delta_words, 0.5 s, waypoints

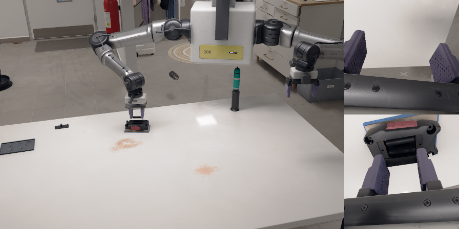R -185 871 1668, 1 100 0, -100 1 5, 42. L 510 672 1455, 0 100 0, 100 0 -2, 94. Base. Camera 948, -1 46 89, 100 2 0

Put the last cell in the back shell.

R down 18 near 3 cw 1 close 6 L right 0 B500500500
